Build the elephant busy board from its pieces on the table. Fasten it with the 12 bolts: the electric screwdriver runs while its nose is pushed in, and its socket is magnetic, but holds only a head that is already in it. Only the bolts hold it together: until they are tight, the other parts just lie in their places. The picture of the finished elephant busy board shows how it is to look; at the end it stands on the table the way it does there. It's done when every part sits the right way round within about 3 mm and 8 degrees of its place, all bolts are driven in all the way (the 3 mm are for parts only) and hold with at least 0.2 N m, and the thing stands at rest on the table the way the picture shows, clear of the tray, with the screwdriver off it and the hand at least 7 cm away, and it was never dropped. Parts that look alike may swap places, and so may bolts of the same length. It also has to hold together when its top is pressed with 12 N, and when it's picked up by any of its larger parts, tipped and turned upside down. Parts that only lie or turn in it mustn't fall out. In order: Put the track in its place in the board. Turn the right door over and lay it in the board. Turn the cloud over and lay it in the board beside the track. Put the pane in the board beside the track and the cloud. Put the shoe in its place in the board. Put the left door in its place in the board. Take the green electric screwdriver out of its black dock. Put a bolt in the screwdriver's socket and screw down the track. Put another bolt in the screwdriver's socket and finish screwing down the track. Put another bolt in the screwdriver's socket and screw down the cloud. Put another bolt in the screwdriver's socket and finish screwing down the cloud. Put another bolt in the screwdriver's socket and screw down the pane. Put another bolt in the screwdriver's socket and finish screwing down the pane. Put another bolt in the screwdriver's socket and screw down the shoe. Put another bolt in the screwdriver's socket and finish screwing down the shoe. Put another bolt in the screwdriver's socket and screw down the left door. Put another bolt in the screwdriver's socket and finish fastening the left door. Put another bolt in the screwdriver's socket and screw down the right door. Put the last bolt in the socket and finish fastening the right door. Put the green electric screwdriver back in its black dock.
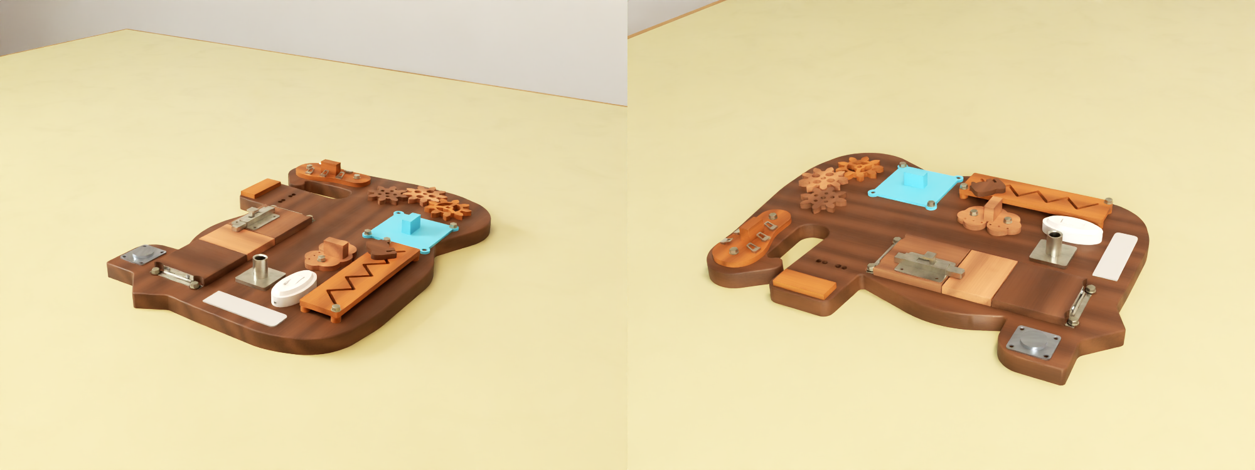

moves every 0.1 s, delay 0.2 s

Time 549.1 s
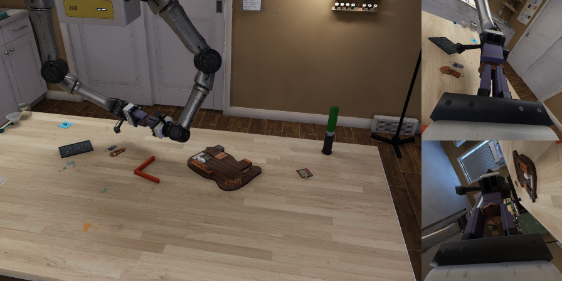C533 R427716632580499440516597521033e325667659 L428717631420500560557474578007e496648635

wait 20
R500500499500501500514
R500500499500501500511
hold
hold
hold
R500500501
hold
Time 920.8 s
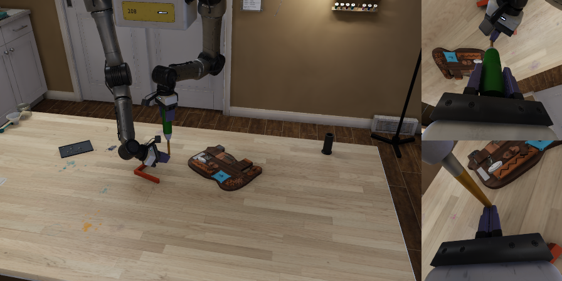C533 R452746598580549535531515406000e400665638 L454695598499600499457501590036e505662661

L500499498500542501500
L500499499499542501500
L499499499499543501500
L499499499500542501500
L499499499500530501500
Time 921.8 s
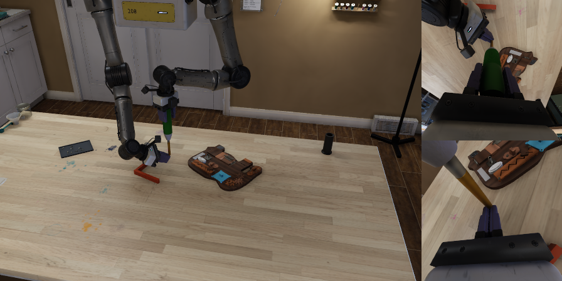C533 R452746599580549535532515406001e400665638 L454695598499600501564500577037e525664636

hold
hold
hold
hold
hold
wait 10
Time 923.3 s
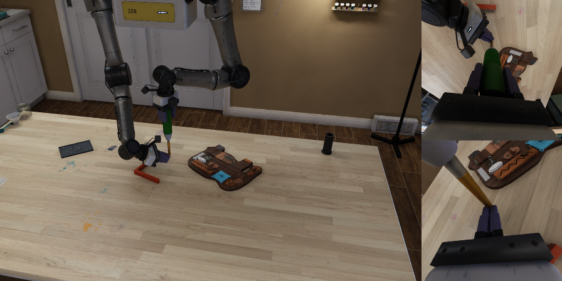C533 R452746599580549535532515406002e400665638 L454695597499600501564500577037e525664636

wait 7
R500500500500500500514
R500500500500500500508
hold
hold
L500498500
L500496500
L500493500
L500491500
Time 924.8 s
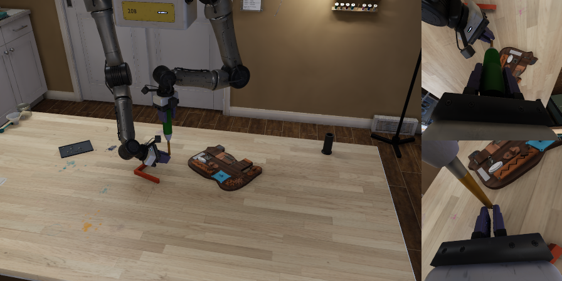C533 R452746599580549535532515406009e400665638 L454695597499600501564500577037e525664636

L500490500
L500489501
L500490500
L500494500
hold
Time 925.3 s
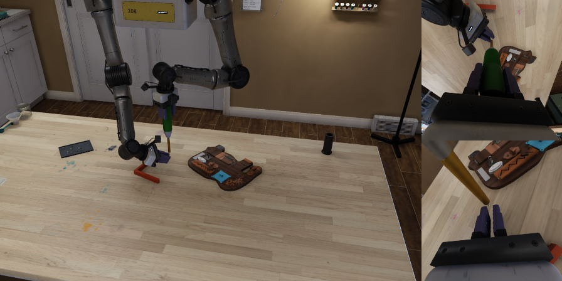C533 R452746599580549535532515406009e400665638 L454691598499600500564500577037e524664636

hold
hold
hold
hold
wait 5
L500498500
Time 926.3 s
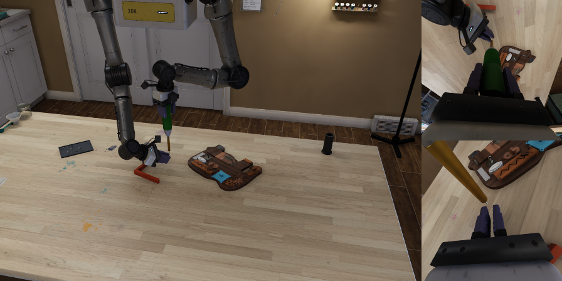C533 R452746599580549535532515406009e400665638 L454690598499600501564500577037e524664636

hold
hold
hold
hold
hold
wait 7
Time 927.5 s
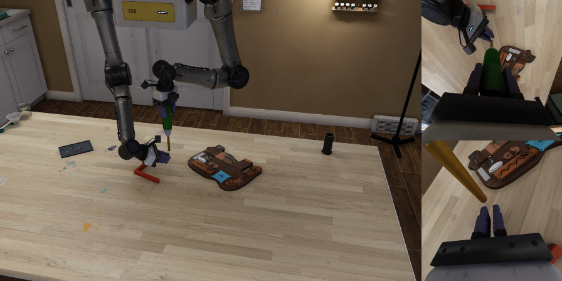C533 R452746599580549535532515406009e400665638 L454690598499600501564500577037e524664636

hold
hold
hold
hold
hold
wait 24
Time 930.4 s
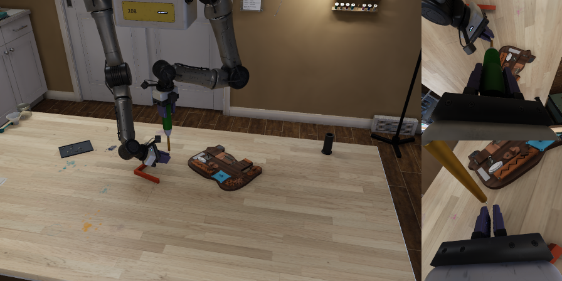C533 R452746599580549535532515406009e400665638 L454690598499600501564500577037e524664636

hold
hold
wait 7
L501499500
R498498499 L505500499
R494496498499499500500 L512500499
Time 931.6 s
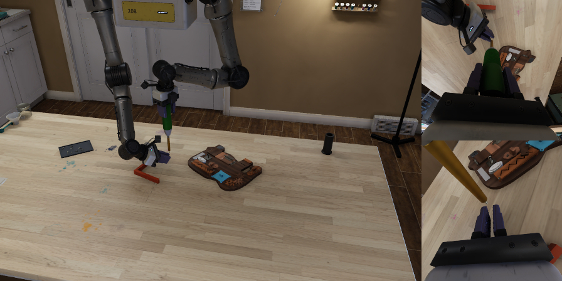C533 R452746599580549535532515406009e400665638 L454690598499600501564500577037e524664636

R487495498496497500500 L524502499
R481494499492495499517 L535504498
R474494504486491497500 L544506497
R468496508480488496500 L549505496e546477509
R463498511476484496500 L551506496
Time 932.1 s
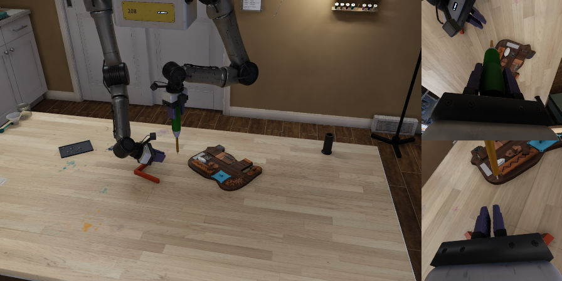C533 R444743598578552535539503408009e395666643 L468692597499600501564500577037e538659638

R462500514474482496500 L550507497
R462501515473481496500 L549508495499500499500
R462500516473480495500 L547509495e538469504
R462499515473479495500 L541510495
R464499514473478496500 L531510497
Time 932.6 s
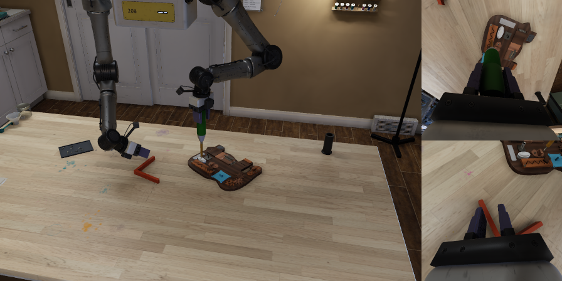C533 R424743605572562532564460434026e380667657 L494697595499600500564501577037e562643641

R463500514474477497500 L519509498
R462501514475477497500 L509507499
R459501514476476497500
R458501515476476497500 L500500500
R461501516477475497500
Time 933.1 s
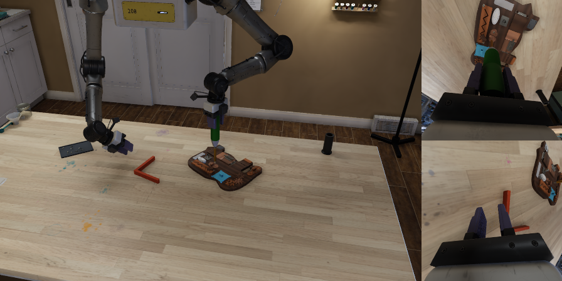C533 R403743612563572528577436490026e363664666 L504701594499600500564500577037e568637641

R463500516477474497500
R464500515478474498500
R463501515478474498500
R463501515479473498500
R463499514480472499500
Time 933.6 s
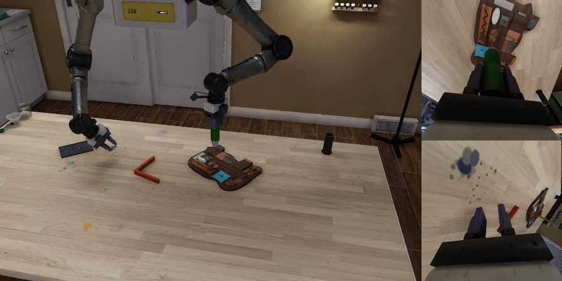C533 R383743620555580524563441550026e347657674 L503701594499600500564500577037e568637642

R464498513480471499500
R463499513481471499500
R463499513482471500500
R463499513482471500500
R463499514483470500500
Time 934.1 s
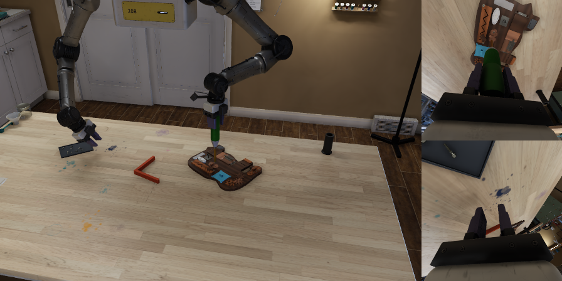C533 R364742627544587521524466591026e332648678 L503701594499600500564500577037e568637642

R462500515484470500500
R464502513486471501500
R467505512487473501500
R474508508490478501500
R480510506493484501500
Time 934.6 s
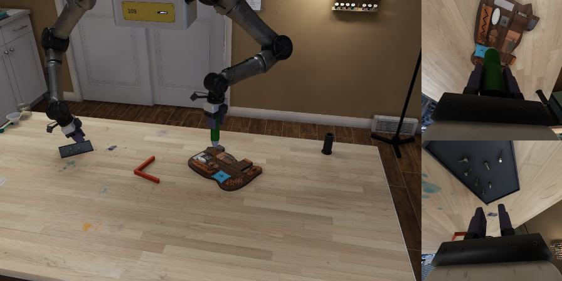C533 R345743634535592516472493596026e322638680 L503701594499600500564500577037e568637642

R490509503496491500500
R495508502498496500500
hold
R500502500
hold
